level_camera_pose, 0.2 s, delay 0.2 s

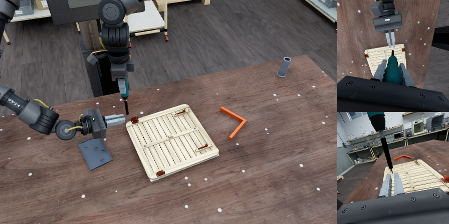R -176 855 738, 90 16 40, 40 0 -92, 8. L -151 691 747, 0 100 1, -3 -1 100, 34. Base. Camera 1007, 1 74 67, 100 -1 0
R456714434590516540540500408008 L462673437500600501497499600034 B500500500

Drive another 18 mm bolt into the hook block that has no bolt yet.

R442716430580540544538522410009 L473667434500600501487499599000
